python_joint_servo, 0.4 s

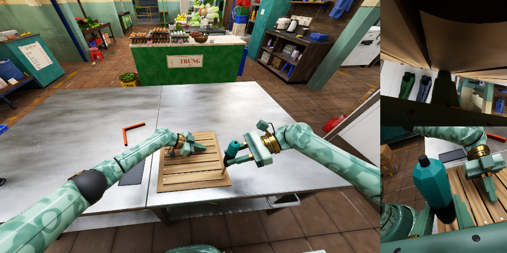R joints 25 61 -27 118 132 -69 -44, 397 -172 162, 3 87 -49, 100 -4 -1, 32. L joints 58 8 -66 60 117 -55 123, 529 -111 39, -1 -87 -49, 100 -1 0, 0. Torso joints 284. Base. Head -6 45. Camera 168 -8 561, 70 -7 -71, -10 -100 0
right.servo_j([0.433, 1.069, -0.473, 2.062, 2.300, -1.212, -0.767])
right.gripper.move(0.032)
left.servo_j([1.004, 0.139, -1.146, 1.049, 2.045, -0.952, 2.142])
left.gripper.move(0.000)
torso.move(0.284)
base.move(0.000, 0.000, 0.000)
head.move(-0.099, 0.786)

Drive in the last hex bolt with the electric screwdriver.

right.servo_j([0.438, 1.066, -0.482, 2.060, 2.283, -1.215, -0.759])
right.gripper.move(0.022)
left.servo_j([1.006, 0.137, -1.148, 1.043, 2.043, -0.954, 2.143])
